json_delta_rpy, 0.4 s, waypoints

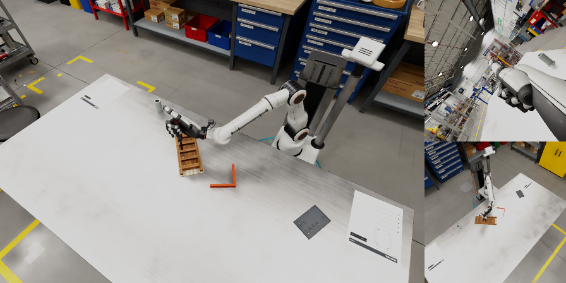R 641 -542 1003, 86 -51 6, -51 -86 6, 0, tips 92 136 113, 31 53 87, 8 50 78, -17 52 69, -40 57 89. Base. Camera 1151 50 1847, -54 -32 -78, -51 86 0

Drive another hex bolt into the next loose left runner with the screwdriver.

{"arm": {"position": {"x": -0.2, "y": -0.9, "z": -4.6}, "rotation": {"roll": -0.1, "pitch": -0.3, "yaw": 0.0}, "thumb": {"thumb_x": -0.9, "thumb_y": 0.8, "thumb_z": -0.3}, "index": {"index_x": 0.1, "index_y": 3.6, "index_z": -3.7}, "middle": {"middle_x": -0.3, "middle_y": 4.5, "middle_z": 0.6}, "ring": {"ring_x": -0.1, "ring_y": 0.9, "ring_z": -1.6}, "little": {"little_x": 0.6, "little_y": 0.7, "little_z": -1.3}}, "base": {"forward": 0.1, "left": 0.9, "turn_left": 0.0}}
